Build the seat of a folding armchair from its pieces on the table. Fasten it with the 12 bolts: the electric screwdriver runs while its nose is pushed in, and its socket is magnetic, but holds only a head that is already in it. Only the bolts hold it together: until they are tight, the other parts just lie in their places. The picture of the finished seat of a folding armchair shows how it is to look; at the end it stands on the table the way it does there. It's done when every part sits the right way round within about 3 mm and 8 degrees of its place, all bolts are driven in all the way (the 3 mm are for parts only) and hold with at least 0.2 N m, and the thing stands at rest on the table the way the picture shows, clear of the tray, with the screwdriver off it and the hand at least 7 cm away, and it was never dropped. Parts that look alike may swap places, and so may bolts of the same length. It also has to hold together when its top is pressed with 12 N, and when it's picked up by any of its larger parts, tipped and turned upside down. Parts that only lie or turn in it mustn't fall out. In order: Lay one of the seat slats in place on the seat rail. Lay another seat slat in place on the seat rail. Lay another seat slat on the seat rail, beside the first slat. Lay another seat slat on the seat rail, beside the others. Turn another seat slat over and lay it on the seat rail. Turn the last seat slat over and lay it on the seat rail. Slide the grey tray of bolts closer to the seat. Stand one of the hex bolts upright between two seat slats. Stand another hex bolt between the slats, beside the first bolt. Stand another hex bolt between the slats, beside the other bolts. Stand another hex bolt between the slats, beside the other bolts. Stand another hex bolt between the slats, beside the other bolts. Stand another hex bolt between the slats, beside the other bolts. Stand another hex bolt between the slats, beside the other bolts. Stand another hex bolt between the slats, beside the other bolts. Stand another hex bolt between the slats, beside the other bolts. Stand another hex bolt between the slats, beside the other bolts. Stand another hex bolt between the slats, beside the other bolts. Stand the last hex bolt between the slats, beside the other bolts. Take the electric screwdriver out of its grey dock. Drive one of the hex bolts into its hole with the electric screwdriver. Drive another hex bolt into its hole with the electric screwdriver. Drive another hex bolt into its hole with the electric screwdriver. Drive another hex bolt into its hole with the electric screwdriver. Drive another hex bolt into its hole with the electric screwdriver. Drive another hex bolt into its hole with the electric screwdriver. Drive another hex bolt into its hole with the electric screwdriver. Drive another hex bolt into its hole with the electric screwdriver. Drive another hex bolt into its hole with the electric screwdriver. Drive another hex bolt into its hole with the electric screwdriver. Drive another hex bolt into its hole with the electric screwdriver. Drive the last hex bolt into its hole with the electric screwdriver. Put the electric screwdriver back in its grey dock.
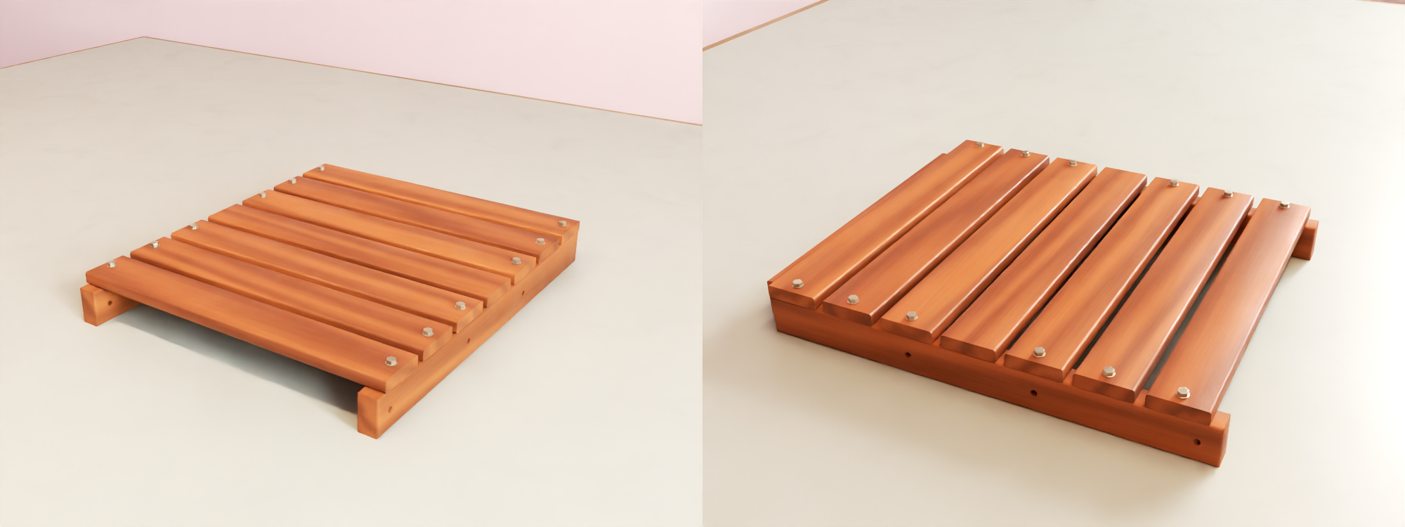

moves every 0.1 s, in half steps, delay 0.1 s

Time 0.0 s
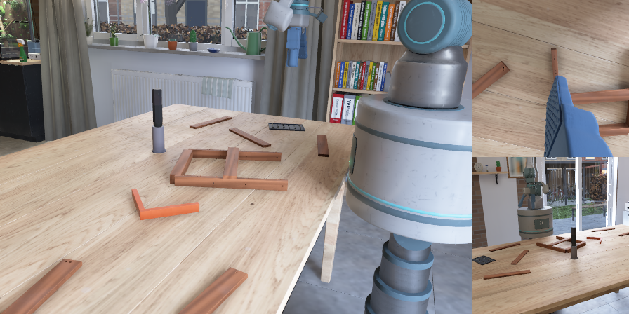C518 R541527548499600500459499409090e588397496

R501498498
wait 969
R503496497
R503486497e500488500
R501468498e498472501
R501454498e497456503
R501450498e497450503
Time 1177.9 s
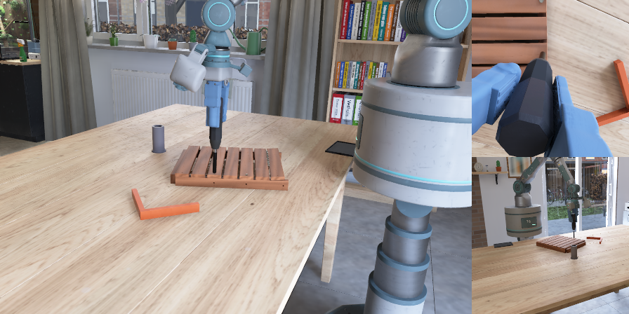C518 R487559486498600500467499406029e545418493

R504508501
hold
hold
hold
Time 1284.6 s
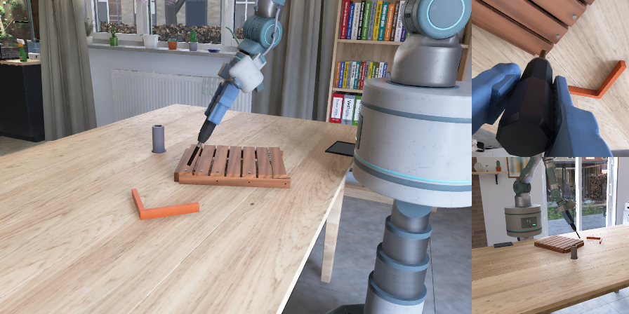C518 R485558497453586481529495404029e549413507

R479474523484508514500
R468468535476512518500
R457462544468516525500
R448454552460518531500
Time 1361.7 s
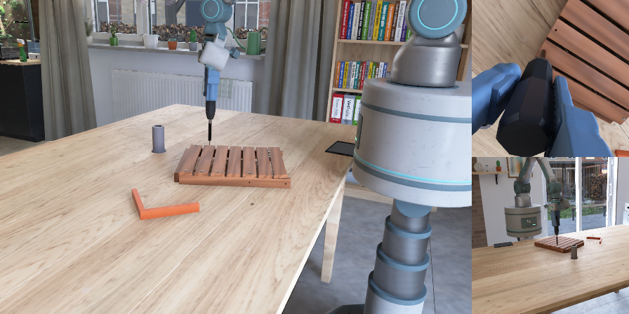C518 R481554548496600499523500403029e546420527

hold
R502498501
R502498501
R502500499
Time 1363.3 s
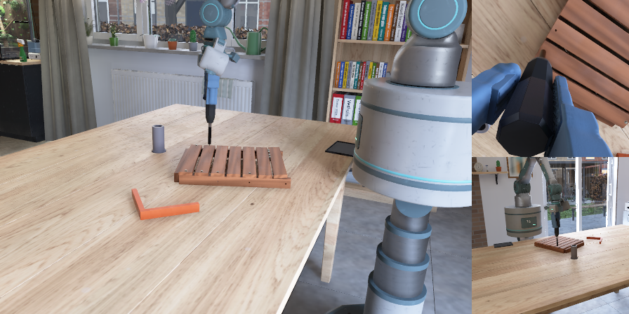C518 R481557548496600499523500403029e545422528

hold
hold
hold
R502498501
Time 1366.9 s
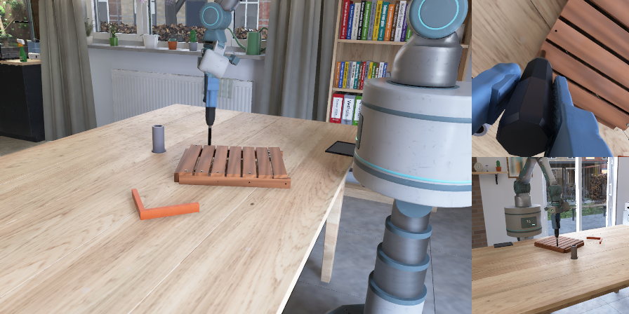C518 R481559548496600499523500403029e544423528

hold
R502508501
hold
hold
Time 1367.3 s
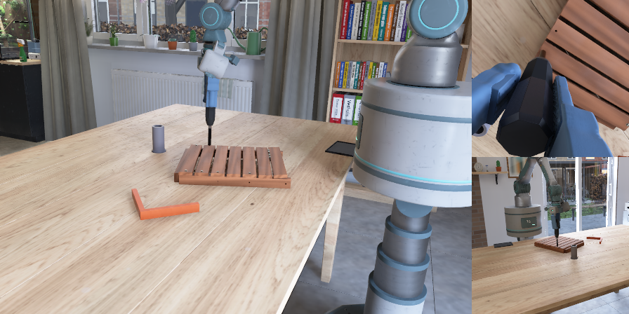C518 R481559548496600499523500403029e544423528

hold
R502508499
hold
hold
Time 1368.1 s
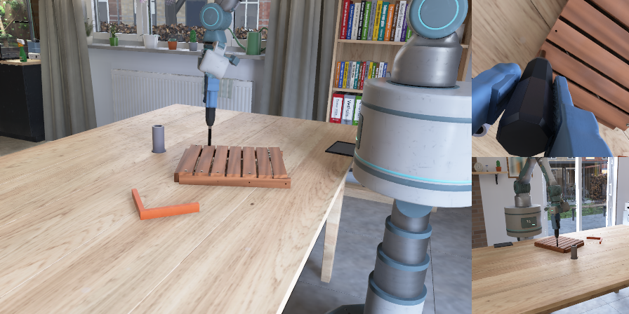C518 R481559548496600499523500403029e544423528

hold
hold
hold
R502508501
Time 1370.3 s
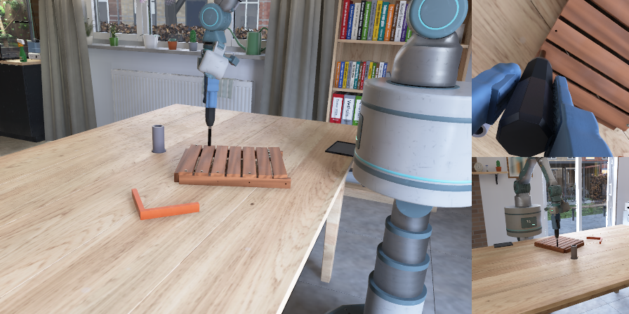C518 R481559548496600499523500403029e544424528

hold
hold
hold
hold
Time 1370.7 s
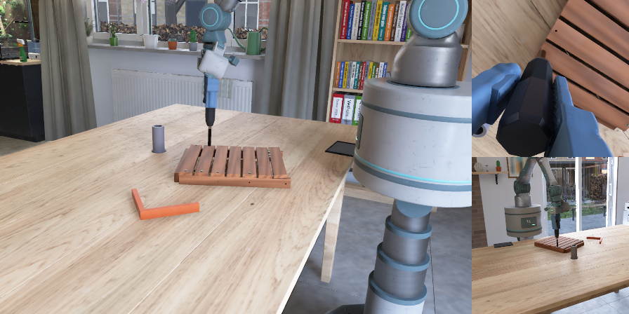C518 R481559548496600499523500403029e544424528

hold
hold
hold
hold
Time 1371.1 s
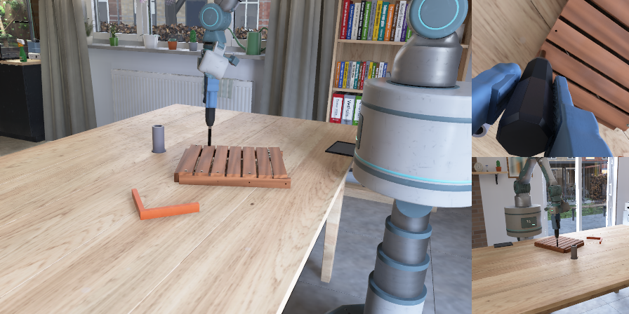C518 R481559548496600499523500403029e544424528

hold
hold
hold
hold
hold
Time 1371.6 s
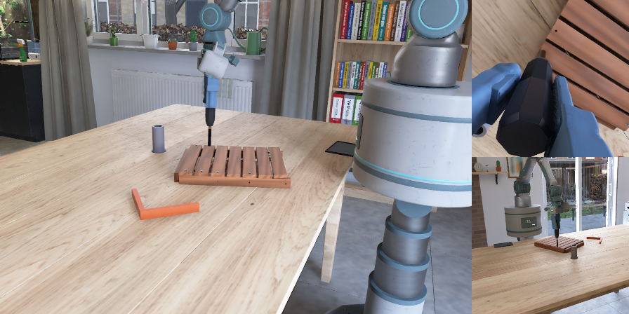C518 R481559548496600499523500403029e544424528

hold
hold
hold
hold
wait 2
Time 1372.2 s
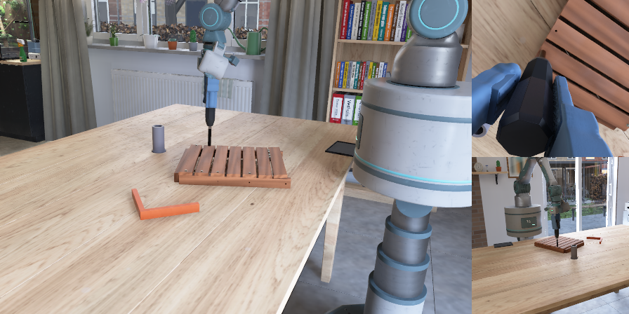C518 R481559548496600499523500403029e544424528

hold
hold
hold
hold
hold
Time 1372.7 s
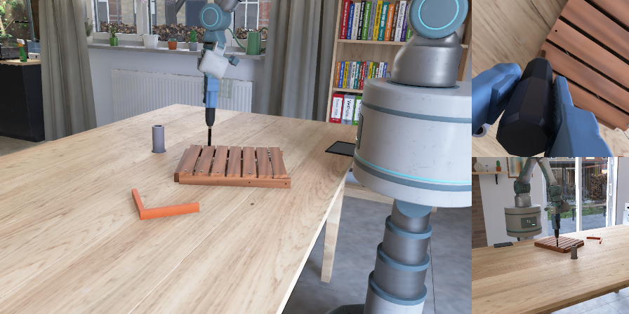C518 R481559548496600499523500403029e544424528

hold
hold
hold
hold
hold
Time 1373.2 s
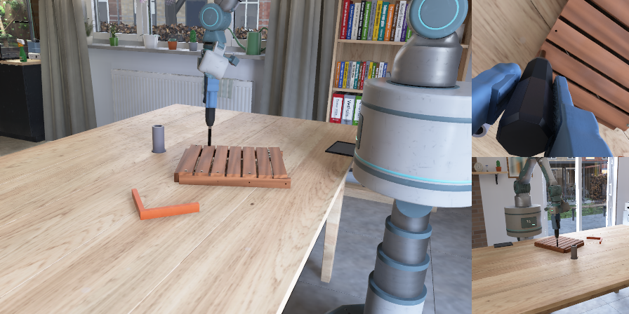C518 R481559548496600499523500403029e544424528

R504506499
R504502501
R503496505496500501500
R498494514488500497500
R494496523481500495500
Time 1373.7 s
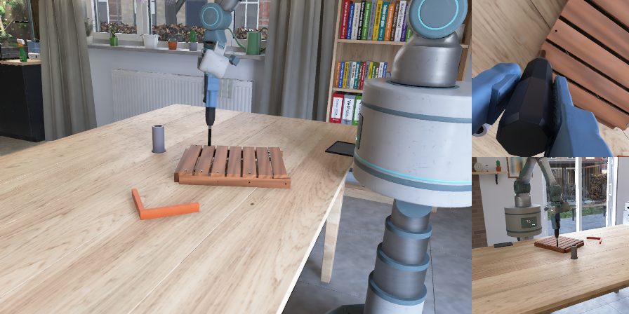C518 R481558549496600496523497403029e544424530

R492500535473500493500
R490502543467502493500
R490506545465502492500
R490506543467502493500
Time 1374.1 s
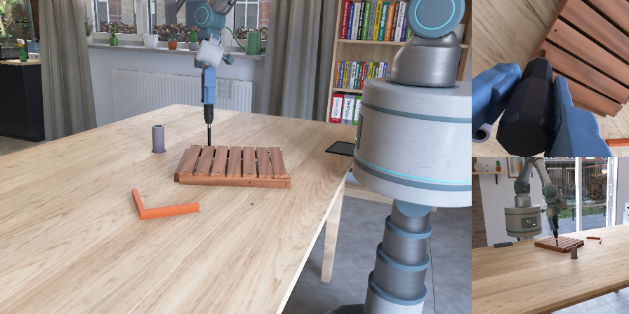C518 R479558557503596471522471407029e541437544

R492508537471500494500
R495502528478500496500
R498494514
R498484506498502501500
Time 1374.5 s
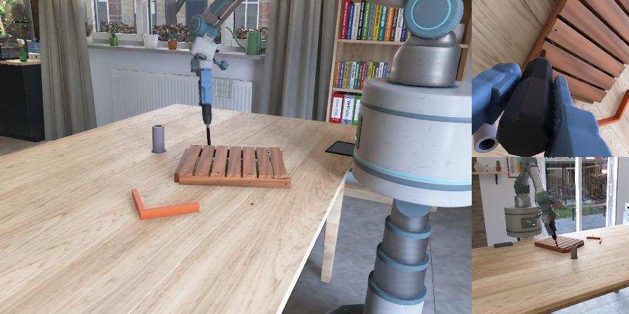C518 R477560564508588452520452415029e539449553

R493476502
R491478502
hold
hold
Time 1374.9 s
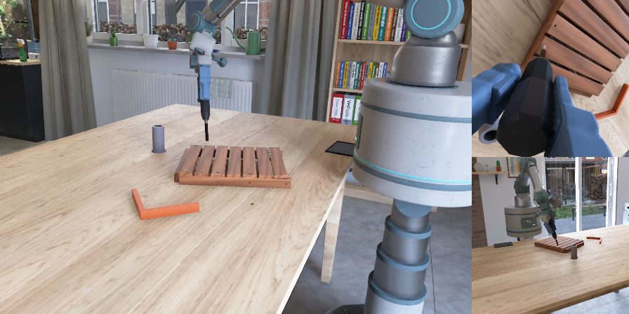C518 R475556565507587452520452415029e539449553

hold
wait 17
R503494497
R508492494
R516488486504502499500
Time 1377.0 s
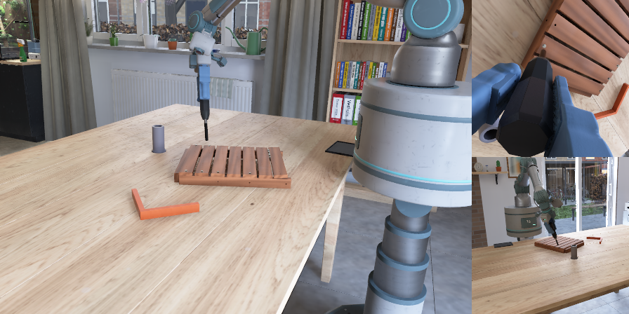C518 R475556564507587452520451415029e539448552

R530488475511506499500
R546486461515508500500
R562484449516510500500
R570486440521512500500
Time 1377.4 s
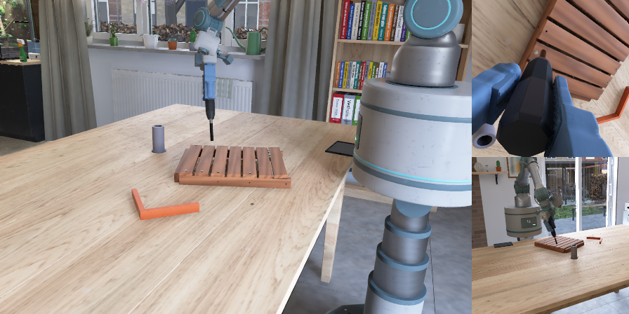C518 R483555558505591459516459410029e545432546

R573490439521512500500
R573492439521512500500
R573490439521514500500
R573488437520514501500
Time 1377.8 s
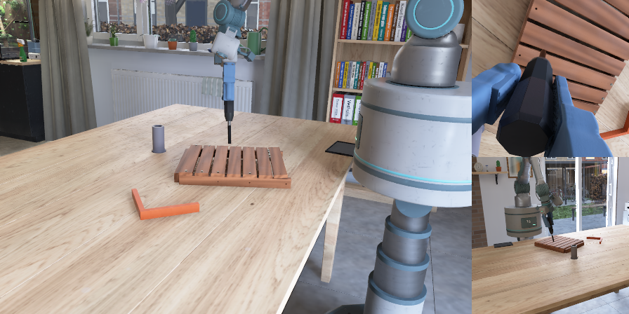C518 R499554545501597474506474404029e553416533

R574488435520512501500
R574490435520512501500
R573490437518514503500
R565492445516512502500
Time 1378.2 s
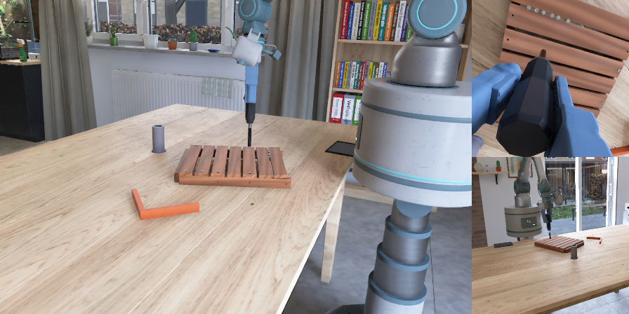C518 R515552532498600490496490401029e562404521

R551494456514510502500
R535496470510506501500
R521498485504504501500
R510500494
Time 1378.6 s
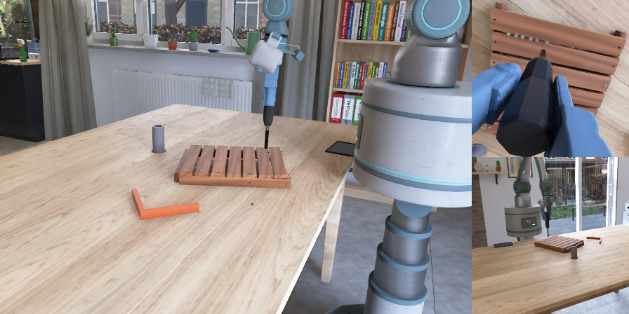C518 R524552523496600500490500401029e566401514

hold
hold
hold
R502494499502500501500
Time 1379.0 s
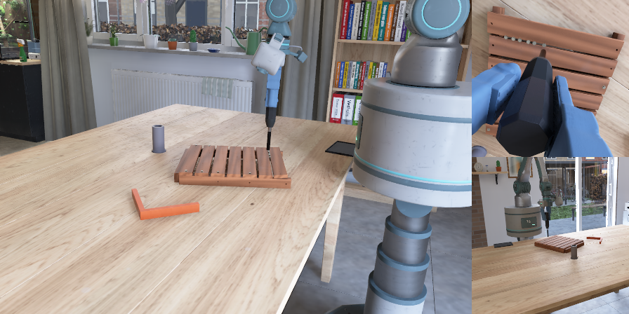C518 R525552523495600500489499401029e566401514

hold
R502496501
hold
hold
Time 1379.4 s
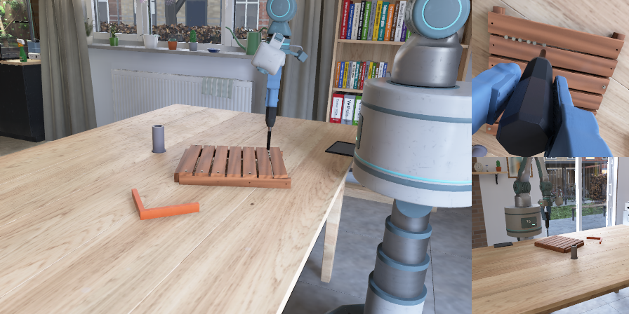C518 R525552523495600500489500401029e566401514

hold
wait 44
R508504500500492500500
R515512500500484500500
R513516499500486500500
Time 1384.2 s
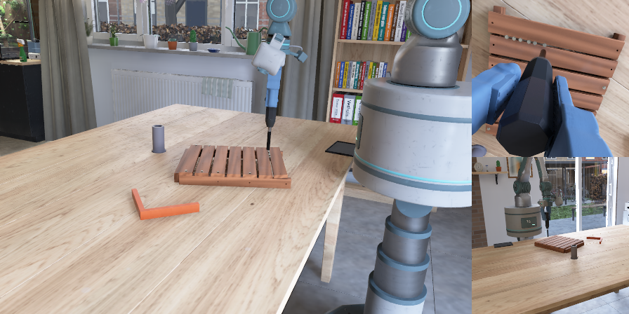C518 R526553523495600500493500400029e565402514

R506516500
R502512501
R502506501
R502500501
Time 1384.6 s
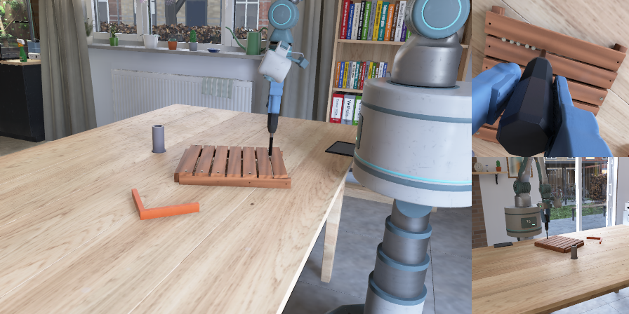C518 R526557523495600500498500400029e562404515

hold
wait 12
R502498501
hold
R504498499
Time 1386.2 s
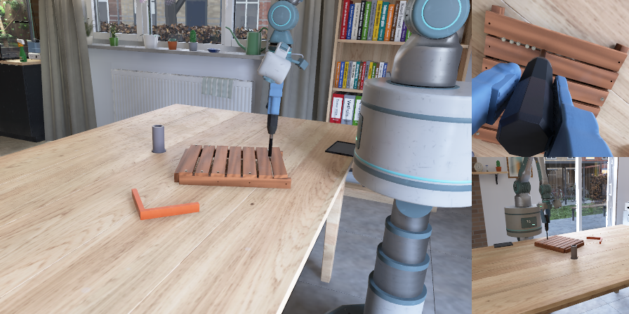C518 R527558523495600500498500400029e562404515

R504498499
hold
R502498501
hold
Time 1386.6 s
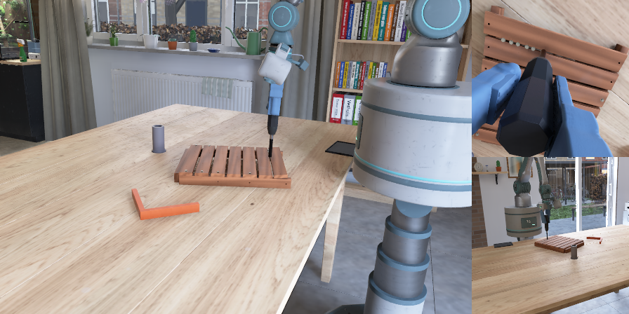C518 R527558523495600500498500400029e561404515

hold
hold
hold
hold
hold
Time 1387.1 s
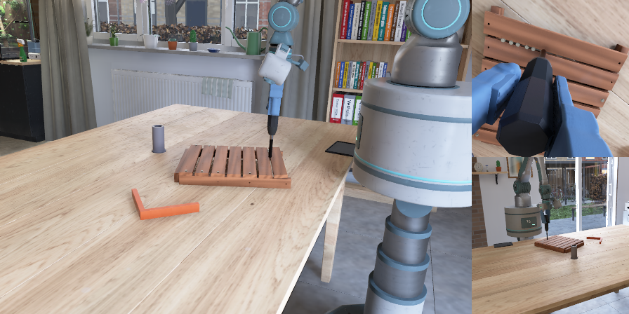C518 R527558523495600500498500400029e561404515

hold
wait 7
R502494499
R502490499
R502488501
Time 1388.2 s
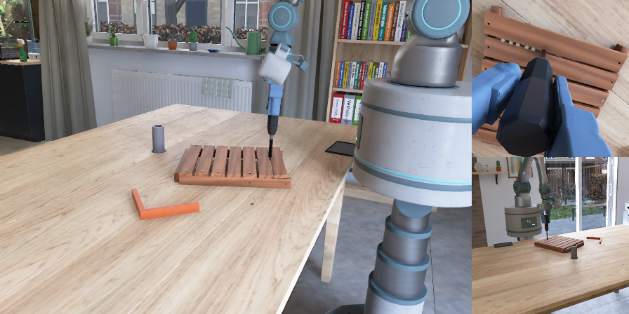C518 R527558523495600500498500400029e562404515

R502484501
R499480502
R499476502
R498476501
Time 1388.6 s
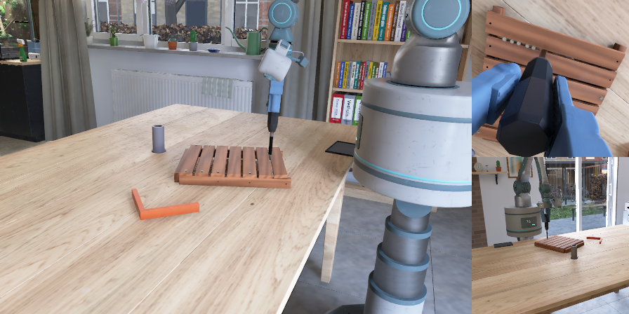C518 R527555523496600500498500400029e565402515

R490476508
R475478516
R457484530
R441492542
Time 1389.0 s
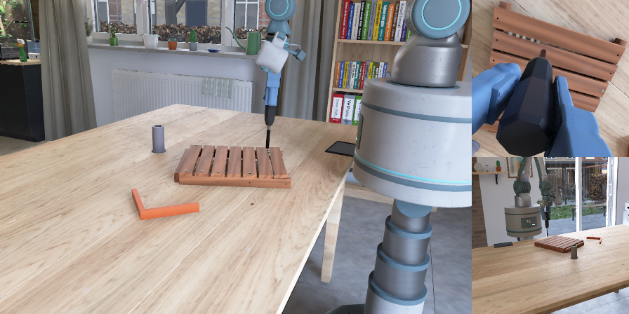C518 R522551525495600500498500400029e566401516

R430494549
R426494552
R423494555
R420498557
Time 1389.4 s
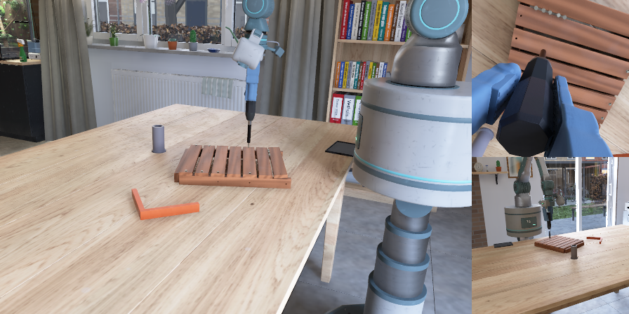C518 R506550536496600499498499400029e559407521

R428502551
R446502539
R466500526
R481500516
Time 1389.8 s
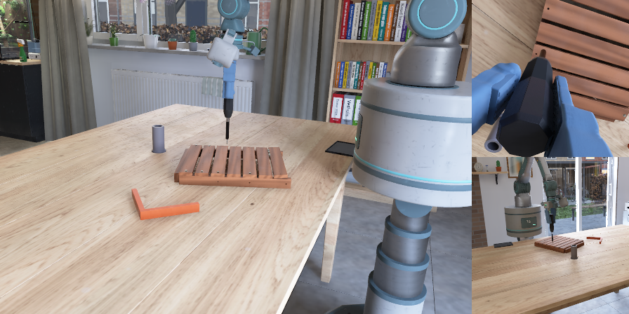C518 R492551546496600499498499400029e552414526

R494500507
hold
hold
hold
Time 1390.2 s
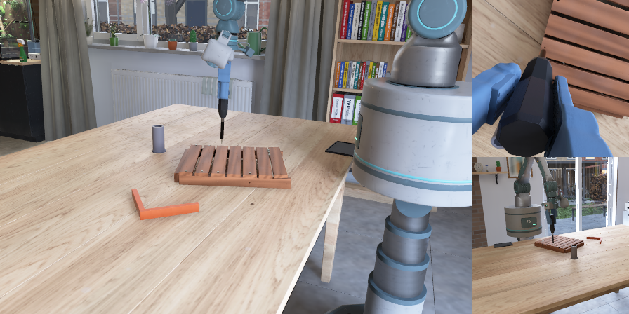C518 R490552547495600500498499400029e552415527

hold
hold
hold
hold
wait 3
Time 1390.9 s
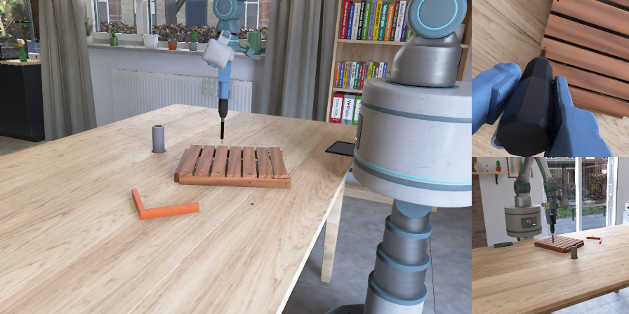C518 R490552547495600500498499400029e552415527

hold
hold
hold
hold
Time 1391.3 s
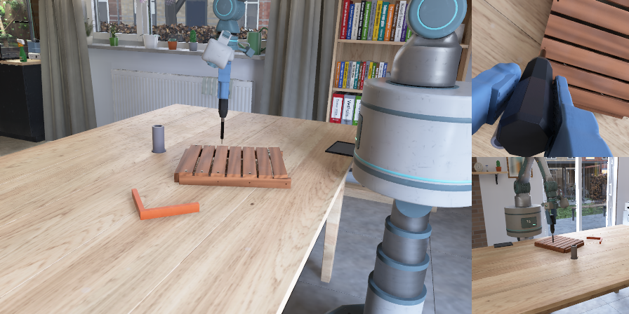C518 R490552547495600500498499400029e552415527

hold
hold
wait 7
R502498501
R504502501
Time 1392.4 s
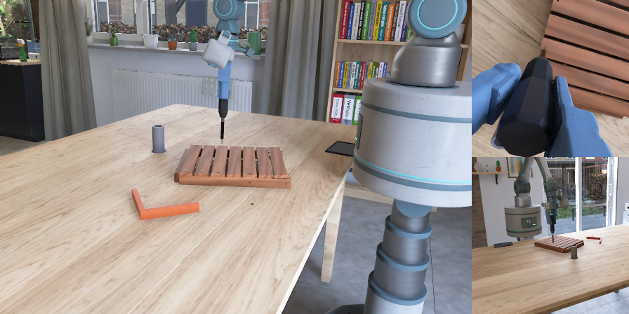C518 R490552547495600500498499400029e551415527

R504504499
R504504499
R502502499
R502500499
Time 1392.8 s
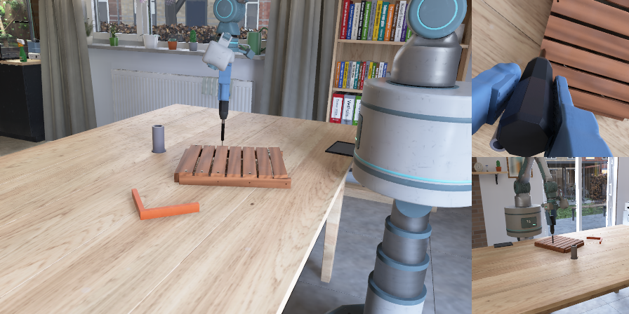C518 R491554547495600500498499400029e551416527

hold
hold
R502496501
R502498501
